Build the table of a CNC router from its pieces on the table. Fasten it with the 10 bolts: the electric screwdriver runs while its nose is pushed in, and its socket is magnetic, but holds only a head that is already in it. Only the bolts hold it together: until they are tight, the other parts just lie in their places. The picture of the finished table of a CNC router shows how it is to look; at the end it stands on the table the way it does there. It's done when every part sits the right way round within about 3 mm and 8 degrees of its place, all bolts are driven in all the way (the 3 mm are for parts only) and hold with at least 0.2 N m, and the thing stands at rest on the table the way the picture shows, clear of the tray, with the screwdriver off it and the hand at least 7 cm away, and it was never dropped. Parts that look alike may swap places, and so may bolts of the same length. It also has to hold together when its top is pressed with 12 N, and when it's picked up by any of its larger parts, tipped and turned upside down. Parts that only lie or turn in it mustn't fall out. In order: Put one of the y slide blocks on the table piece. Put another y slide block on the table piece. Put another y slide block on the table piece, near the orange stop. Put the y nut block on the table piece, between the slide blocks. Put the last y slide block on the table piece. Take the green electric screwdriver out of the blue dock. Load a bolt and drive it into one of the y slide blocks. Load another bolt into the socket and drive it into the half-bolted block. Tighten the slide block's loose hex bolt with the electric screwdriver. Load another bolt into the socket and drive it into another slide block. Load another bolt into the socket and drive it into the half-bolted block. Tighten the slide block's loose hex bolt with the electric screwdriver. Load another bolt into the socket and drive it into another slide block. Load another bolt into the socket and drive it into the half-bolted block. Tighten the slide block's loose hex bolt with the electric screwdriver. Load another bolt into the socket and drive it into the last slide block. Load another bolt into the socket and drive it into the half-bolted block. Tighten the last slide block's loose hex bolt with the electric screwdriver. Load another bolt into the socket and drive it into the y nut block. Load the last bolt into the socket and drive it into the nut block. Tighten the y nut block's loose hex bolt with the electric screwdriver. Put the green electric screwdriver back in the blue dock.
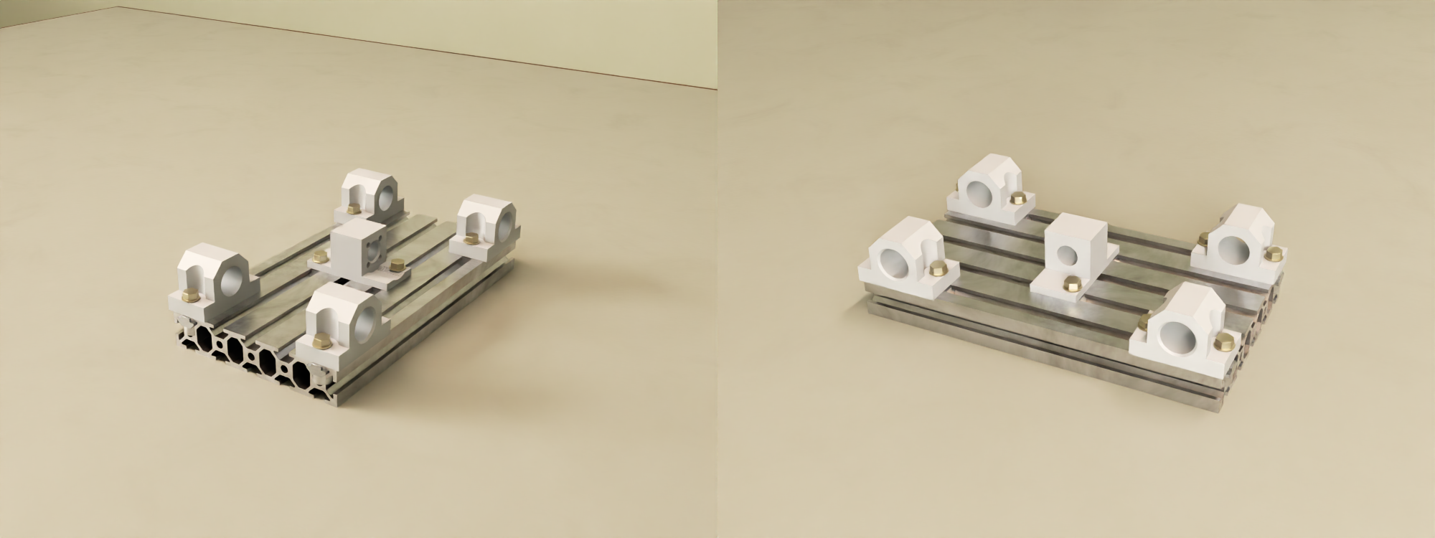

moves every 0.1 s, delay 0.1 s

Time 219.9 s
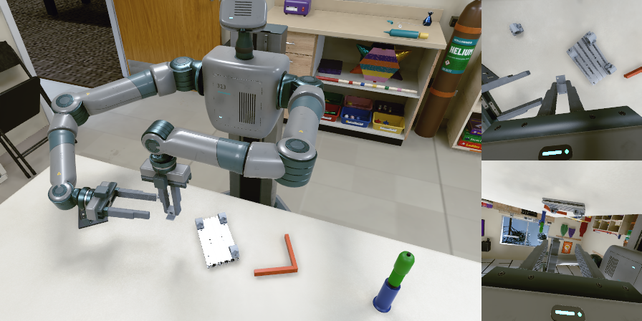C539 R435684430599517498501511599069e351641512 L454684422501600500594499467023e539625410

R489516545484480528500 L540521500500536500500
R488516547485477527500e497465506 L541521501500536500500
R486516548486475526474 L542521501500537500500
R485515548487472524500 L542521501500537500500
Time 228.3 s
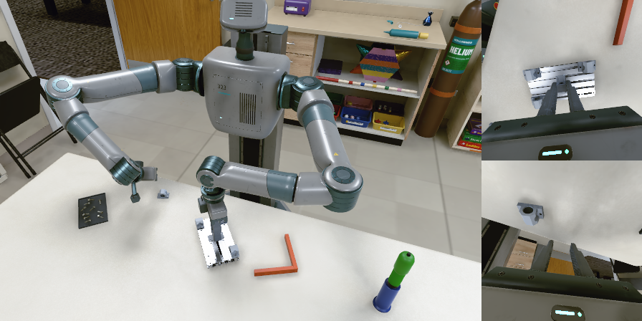C539 R413712495499571571400500499043e359624498 L483712422501600499531499405023e567643408

L500502502
L500502501
L500502501
L501503501
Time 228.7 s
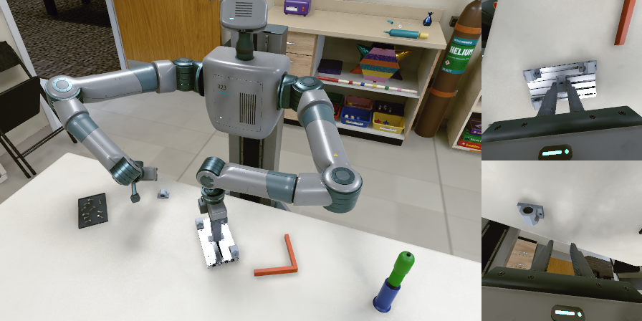C539 R413712495499571571400500499043e359624498 L483712422501600499531499405023e567643408

hold
L501504501
L501499501
hold
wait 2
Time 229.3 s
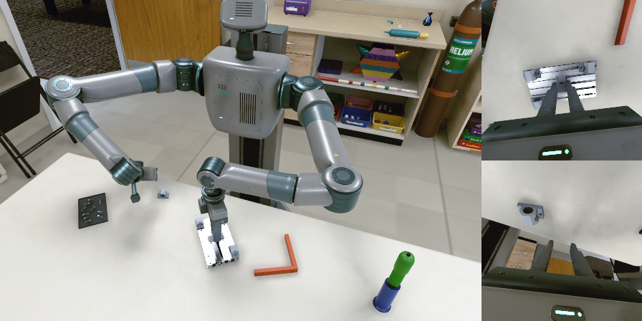C539 R413712494499571571400500499043e359625498 L483712422501600499531499405023e567644408

hold
hold
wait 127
L500500501500500500517
R502499500499498499500
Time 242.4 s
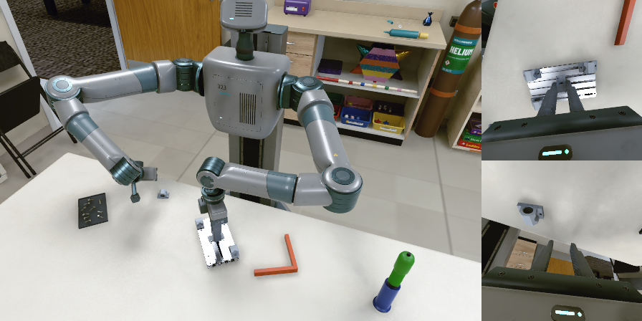C539 R413712495499571571400500499043e359624498 L483712422501600499531499405040e567643408

R503499499497496497500 L500499501
R505498497495492493500 L501493501
R507497494492488489500 L502486501500500500522
R509496491489483485500 L503474500
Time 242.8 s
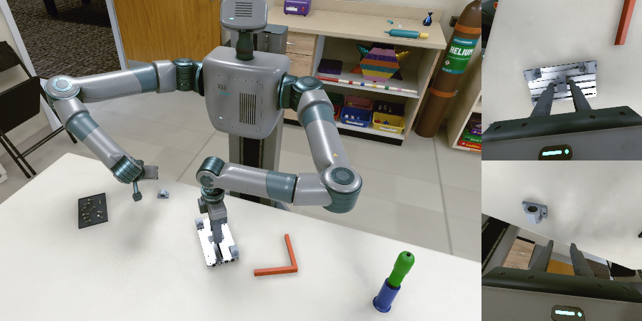C539 R415712493499575566401508489043e358624499 L483710422501600499531499405062e566643408

R511495488486478482500 L506464498500502501500
R512494487484475481500 L515461494500506500500
R513493487484473481500 L527464488500511500500
R513493487484472482500 L539466482500517500500
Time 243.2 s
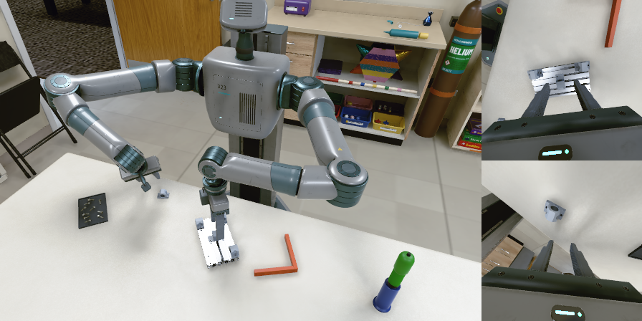C539 R418710489499585552411523461043e356624502 L488699420501600499523499403062e571636408

R513494486484470483500e496496509 L549467479500521500500
R513494485484470485500 L554467477500523500500e554482510
R513493486483469486500 L556467477500524500500
R513492486483469488500 L557465475500524499500
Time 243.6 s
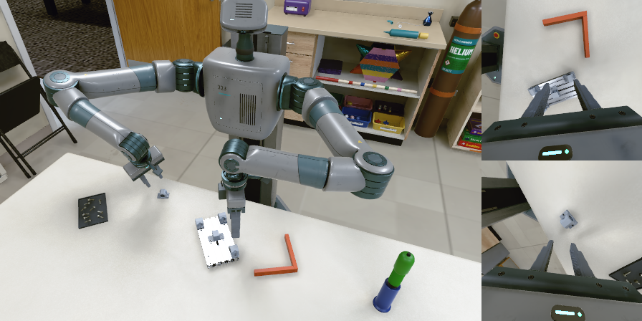C539 R421708485499592538431527433043e355621505 L502690413500600499502499400062e588631411

R513493487483468489500 L558466475500524499500
R513492486484468491500 L558467475500524499500
R513492485484467492500 L557467476500524499500
R513492485484467494500 L556467477500525499500
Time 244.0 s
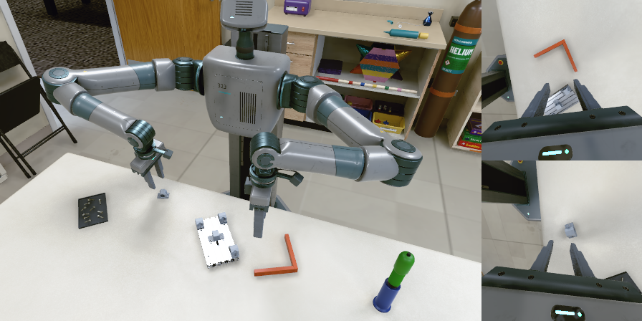C539 R426706480499598520462518409043e354621507 L521679405500600499475499403062e604626417

R512492487484468495500 L556466477500525500500
R511494489486472496500 L555466476500525500500
R509497491489478498500 L555467475500524499500e533486521
R507504494492485499500 L556467476500524499500e531481522
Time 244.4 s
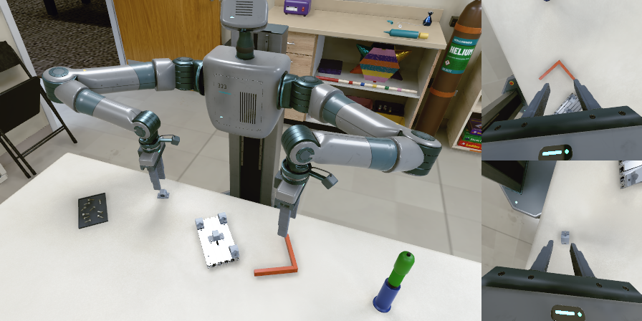C539 R429705476500600503496503400043e353621508 L540668396499600499447499415062e617623424

R504510496495491499500 L557468476500525499500
R502510499 L558470476500525499500e528482523
L559474476500526500500
L560479474499526500500
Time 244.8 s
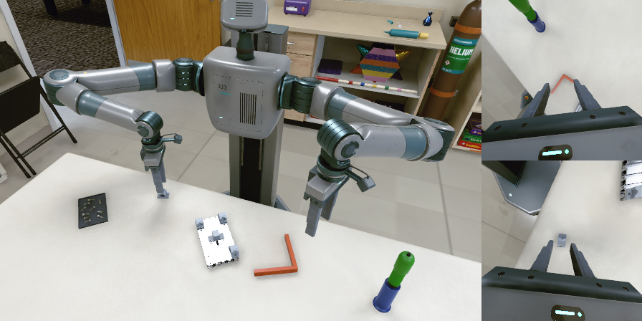C539 R430708475500600500502500400043e353623508 L559658388499600500426499433062e626618431

R500500501 L561484474499527500500e520498517
L563490474499527499500
L564494475499528499500
L564497474499528499500
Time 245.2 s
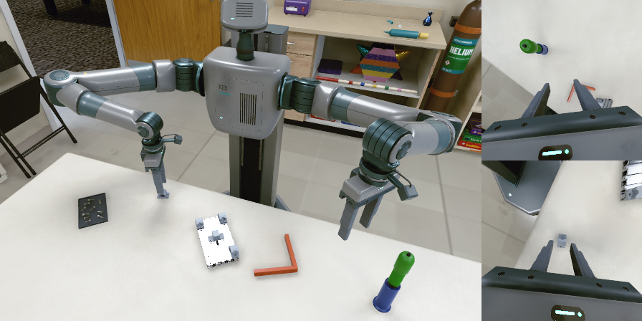C539 R430708475500600500502500400043e353624508 L579655380499600500409499458062e633618437

L562498473499527499500
L556499475499524499500
L549499479500521499500
L538499484500516499500
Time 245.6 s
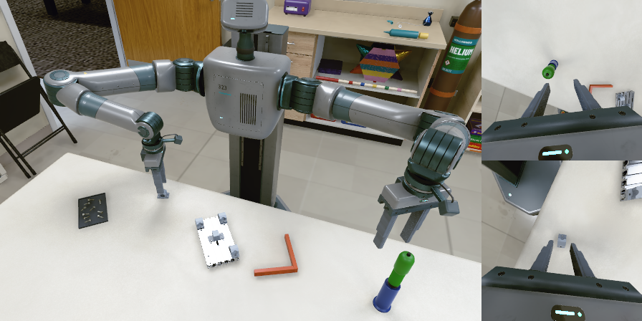C539 R430708475500600500501500400043e353624508 L597655372498600500401498483062e636620440

L527499489499512499500
L515499494e500497500
hold
hold
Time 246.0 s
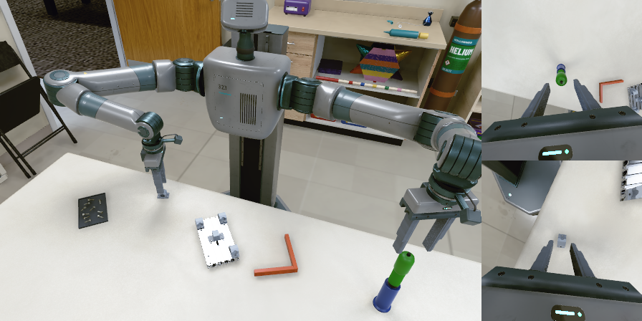C539 R430708475500600500501500400043e353623508 L602655370499600500400499491062e637619440

hold
L500499501
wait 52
R500501501
R499506501
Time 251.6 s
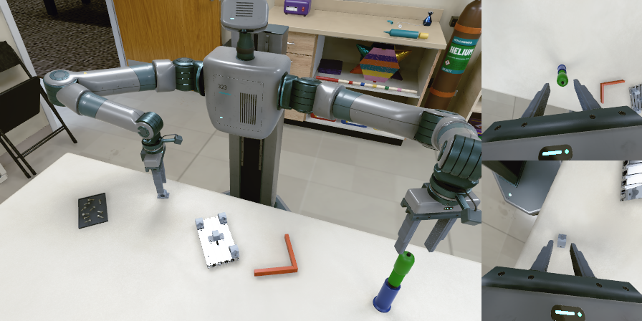C539 R430708475500600500501500400043e353623508 L602656369499600500400499491062e637619441

R499513501500499500500
R498519501e501511497
R498523501
R498522501
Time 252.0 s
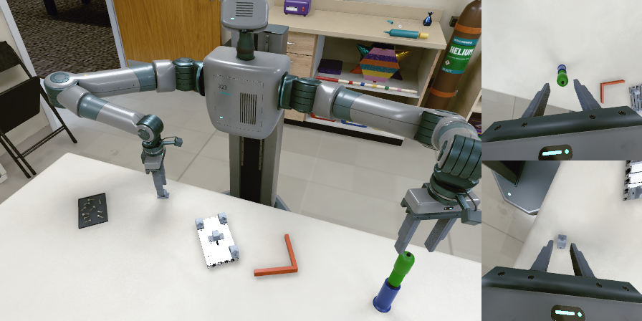C539 R430712475500600501502501400043e353626507 L602655369499600500400499491062e637619441

R499518501
R499511501
hold
R500502502
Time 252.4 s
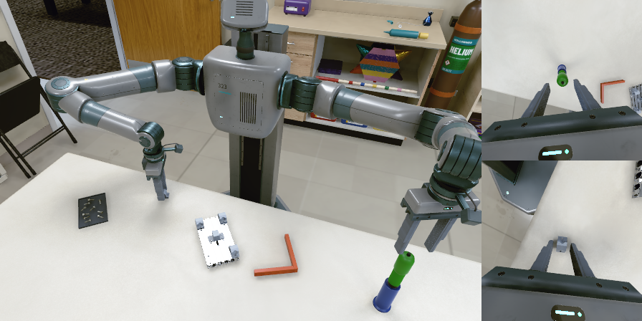C539 R430717475500600500502500400043e353630507 L602656369499600500400499491062e637619441

hold
hold
R500499501500500500460
R499499501500500500460
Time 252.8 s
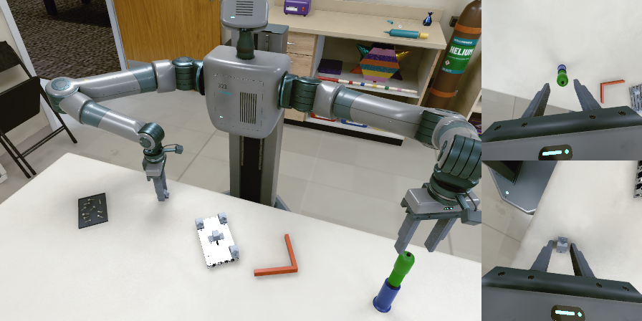C539 R430718475500600500502500400035e353630507 L602656369499600500400499491062e637619441

R499499501500500500464
hold
hold
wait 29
R500495501
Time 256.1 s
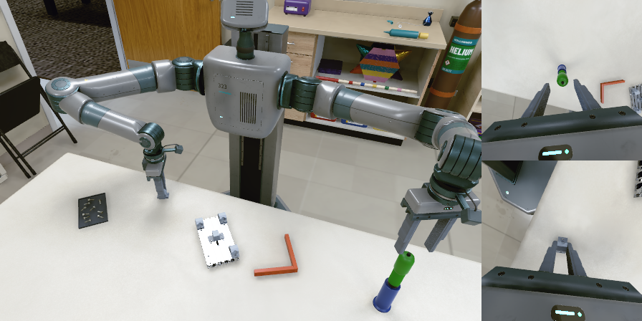C539 R429718475500600501502501400023e353630507 L602656369499600500400499491062e637619441

R501489501
R502479499500501500500
R504470495500503500500
R510469486500507500500e509478486
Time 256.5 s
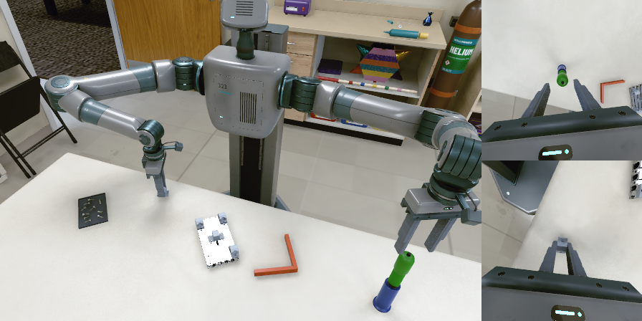C539 R430711474500600500500500400023e354627506 L602655369499600500400499491062e637619441

R517475476500513500500
R525483465500519500500
R532490455500524500500
R536493449499527500500e537494450
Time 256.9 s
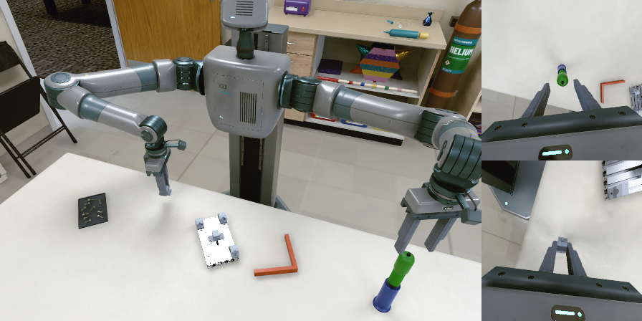C539 R438706462500600501480501402023e360622496 L602656369499600500400499491062e637619441

R538494447499528500500
R539494445499529500500
R540494445499529500500
R539495444499529500500
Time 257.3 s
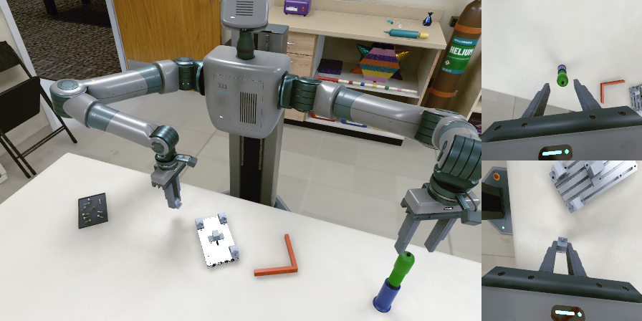C539 R451704445500600501450501413023e373621481 L602656369499600500400499491062e637619441

R539494444499529500500e546498461
R538494443498529500500
R538493442498530500500
R538493442498530500500
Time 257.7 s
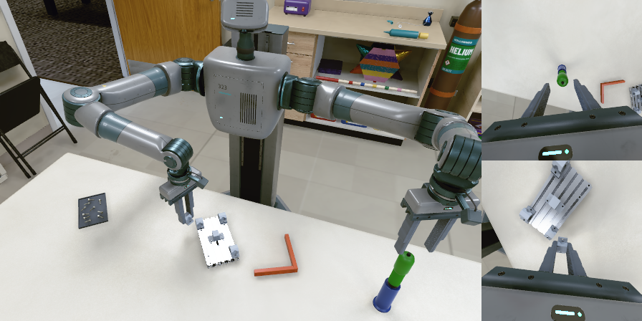C539 R462703428499600501428500431023e388620468 L602656369499600500400499491062e637619441

R538494442499529499500
R536496446499528499500
R533498452498525500500
R527506463498521500500
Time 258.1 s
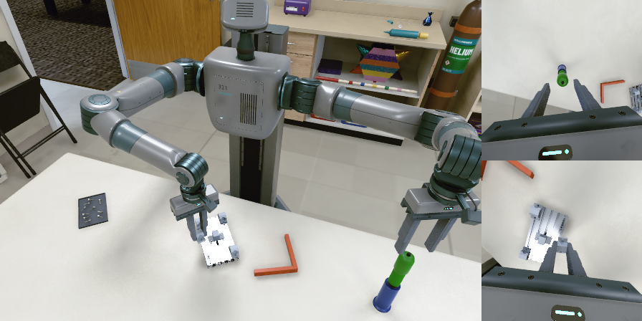C539 R474702411500600501410501457023e405621459 L602656369499600500400499491062e637619441

R519517473498515500500
R511523483499509500500
R506523491
R502517496499502500500
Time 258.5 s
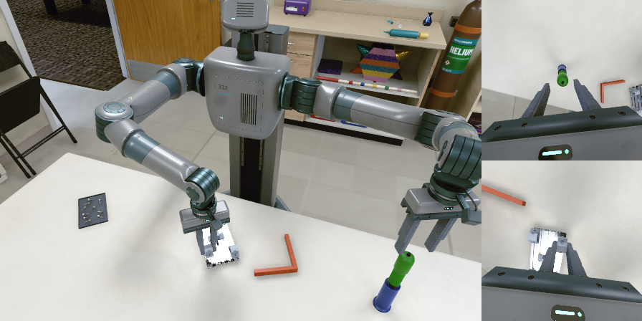C539 R479708403500600501405500470023e413625455 L602656369499600500400499491062e637619441

hold
R500503501
hold
hold
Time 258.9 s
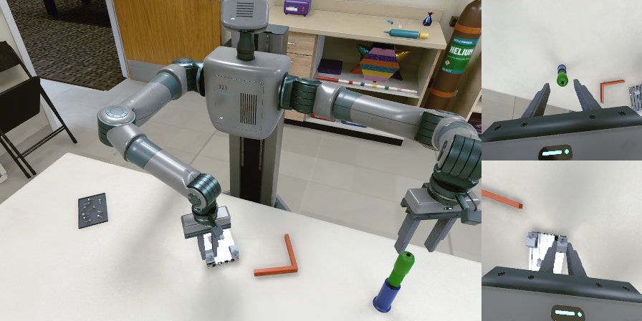C539 R479710403500600500405500470023e413627455 L602656369499600500400499491062e637619441

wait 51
R499501501
R499503501
R499505501
R499506501
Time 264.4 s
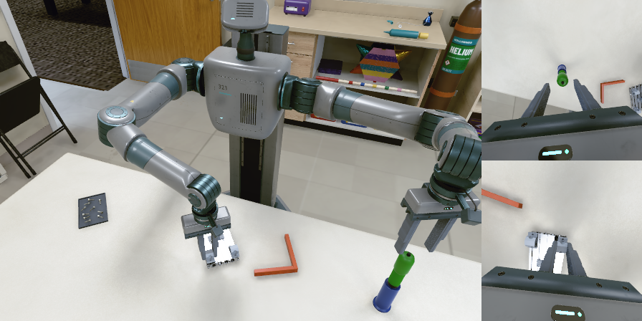C539 R479711403500600500405500470023e413627455 L602656369499600500400499491062e637619441

R499505501
R499504501
R499503501
R499502501
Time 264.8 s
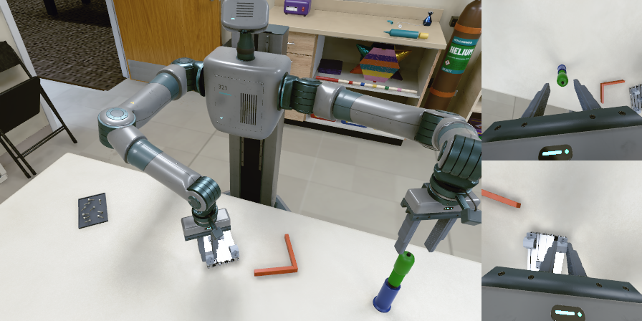C539 R479713403500600500405500470023e413628455 L602656369499600500400499491062e637619441

R499499501
hold
hold
hold
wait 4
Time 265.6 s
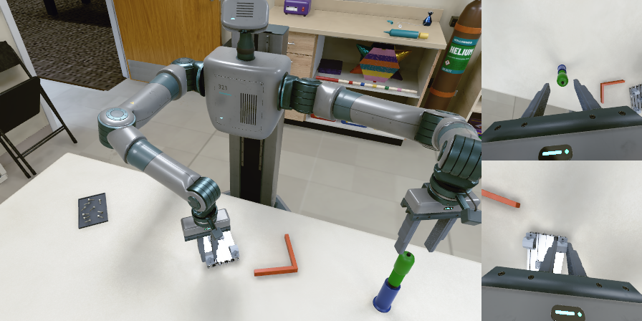C539 R479713403500600500405500470023e413628455 L602656369499600500400499491062e637619441

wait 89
R500499501500500500516 L499501502
L498506502
R500496501 L497514502
R499490501 L496524501
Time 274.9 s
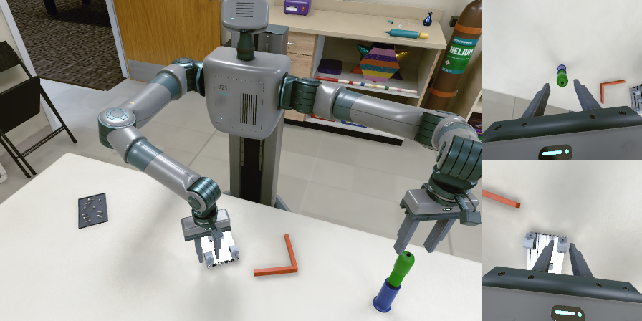C539 R479713403500600500405500470039e413628455 L602658370499600500400499491062e638620441

R498481501 L497532501
R496470502 L498539502
R489466507 L498541502
R476471515 L498542502
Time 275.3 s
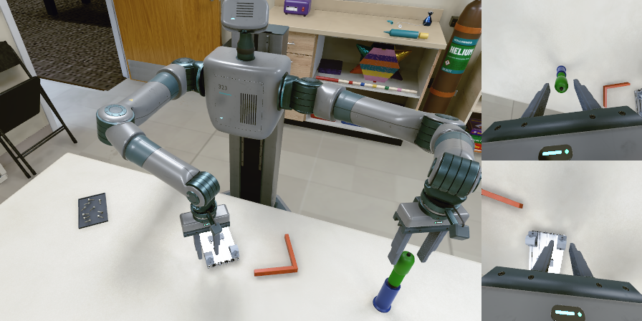C539 R478705403500600500405500470039e412624456 L601669369499600500400499491062e639624442

R462481523 L498538502
R451490530 L499531502
R445496534 L499521502
R442499537 L500511501
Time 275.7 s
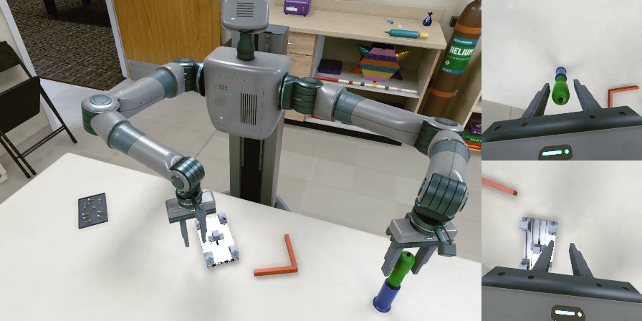C539 R464701411500600499405500470039e397620463 L601680370499600500400499491062e641628443

R440501539501500500470 L500504501500500500460
R440501539 L500500501500500500460
R440501539e449498542 L500499501500500500460
R440501538 L499499501500500500490
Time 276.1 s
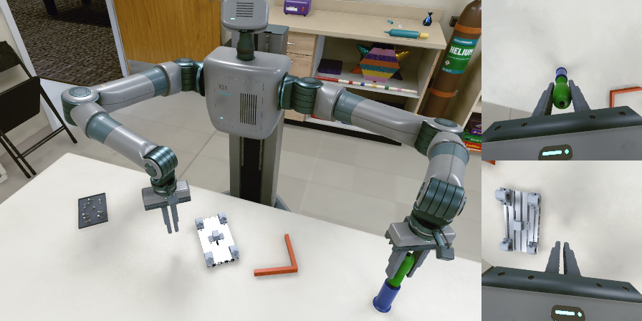C539 R446701423500600499405500470009e379620475 L601682370500600500400499491036e641628444

R441500537 L498499501500500500490
R441499537 L498499501500500501490
R442499537
R442499538
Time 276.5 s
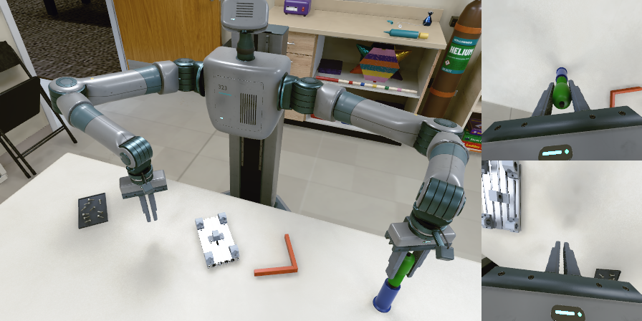C539 R427701434500600500405500470009e364620491 L601682370500600500400500491036e641628443

R443499538e464501554
R442500537
R442500536
R441501535
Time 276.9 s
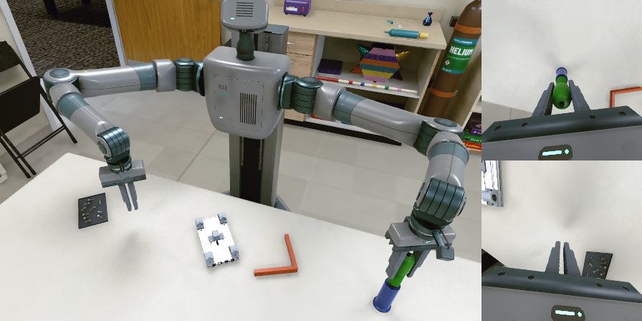C539 R408701445500600500405500470009e353621509 L601682370500600500400500491036e641628443

R441501535
R441500536e479504559
R442499536
R441498537
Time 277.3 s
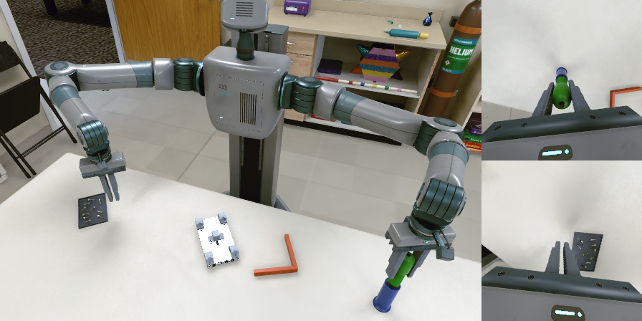C539 R390701456500600500405500470009e345623529 L601682370500600500400500491036e641628443

R442499537
R444500536
R452500532
R463501526
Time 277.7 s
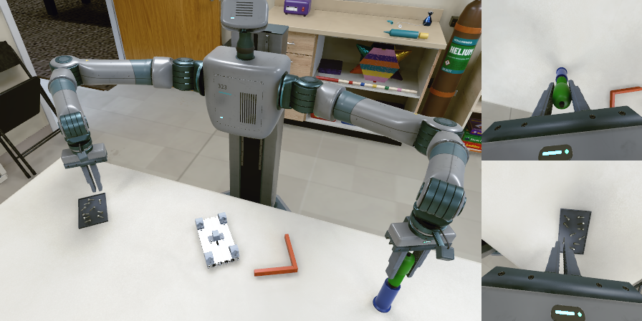C539 R372701467501600500405500470009e342626547 L601682370500600500400500491036e641628443

R475501518
R486500510
R493500505
hold
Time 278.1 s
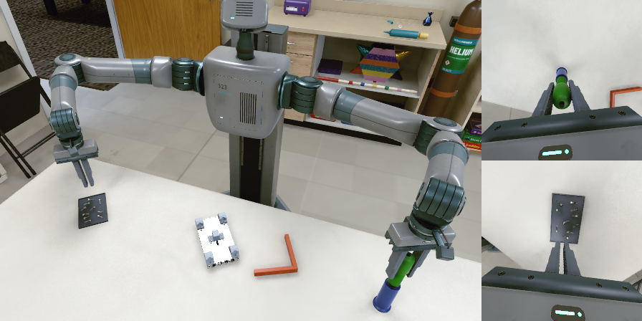C539 R366702472500600500405500470009e341627553 L601682370500600500400500491036e641628443

hold
hold
hold
hold
hold
hold
hold
R500499501
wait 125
R500500500500498500500 L498493501
R499501499500495500500 L498486501
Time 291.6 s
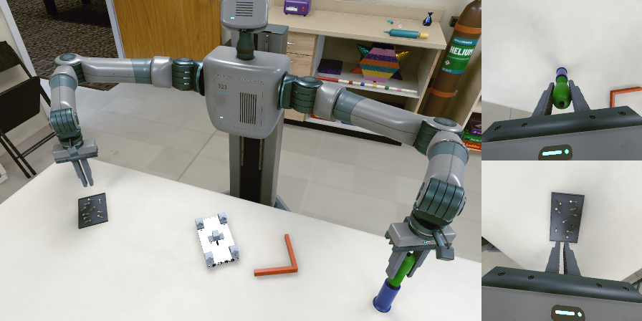C539 R366702471500600500405500469009e341627553 L601681370500600500400500491036e641628443

R499502497500488500500 L498471501
R499503495500481500500e501497492 L500457501499500500500
R500504493499474500500 L501449501e492483494
R501505491500468500500 L501446501
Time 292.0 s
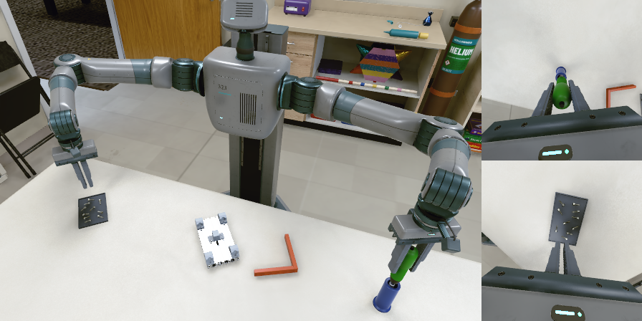C539 R366703470500600500412500453009e342626551 L601671369499600500400499491036e640626442

R501505491500464500500 L501445501
R501507491500462500500 L500446502
R500507490500462500500 L491453506e490478493
R500506490500462500500 L479462512e492476496
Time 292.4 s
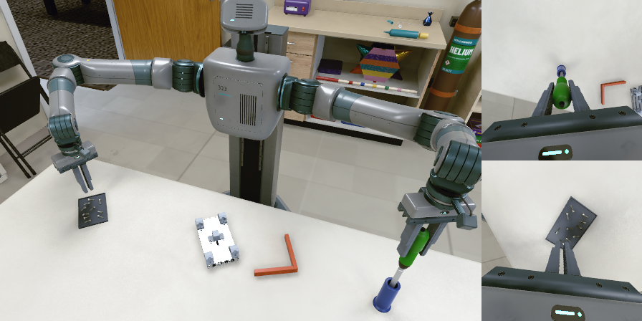C539 R366705467500600500437500422009e342626548 L601655370499600499400499491036e637619440

R500506490500462500500 L463474520e493477498
R501507490499461500500 L449486527
R501506489499461500500 L440492531
R501506489499461500500 L435495533e487491490
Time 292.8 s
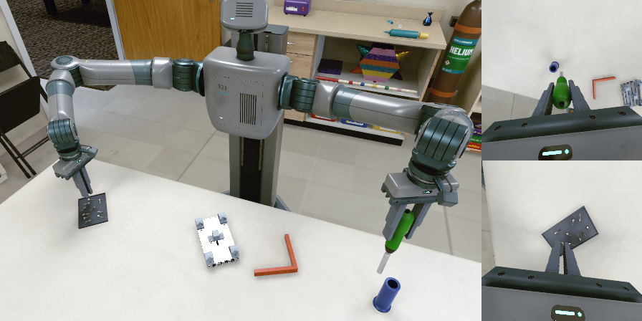C539 R366707463500600500475500403009e342626544 L587649376500600499400500491036e635613440

R501507490500462500500 L434497534
R500507490500462500500 L434498534
R500506490500462500500 L434499534
R500506490500461500500 L434500533e474488481
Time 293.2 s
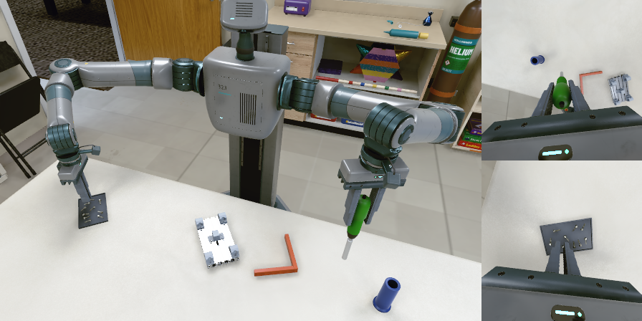C539 R366710459500600500522500403009e343627540 L564649388500600499400500491036e630610436

R500506490500461500500 L434500533
R500506490500462500500 L434500534
R501506491500464500500 L434501534e463487479
R501505493499468500500 L433501534
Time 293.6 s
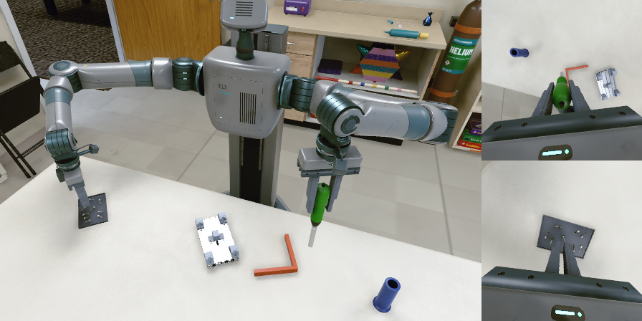C539 R366712456500600501556501417009e343628536 L545649396500600499400500491036e620606429

R501504495499475500500 L433501534
R501502496500482500500 L432500534e451484478
R501501498500489500500 L433500534
L434500532
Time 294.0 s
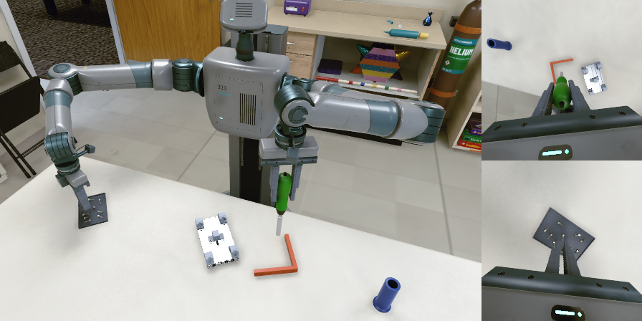C539 R366713454500600500574500433009e344629534 L524650407500600499400500491036e605601423

L435501532e444485483
L435501533
L435501533
L434501532e436488490
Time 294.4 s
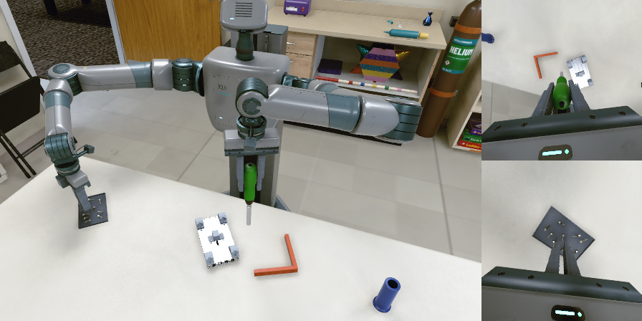C539 R366713454500600500575500434009e343629534 L500650418500600499400500491036e587596418

L434501531
L435501531
L437500531e435490499
L441500531
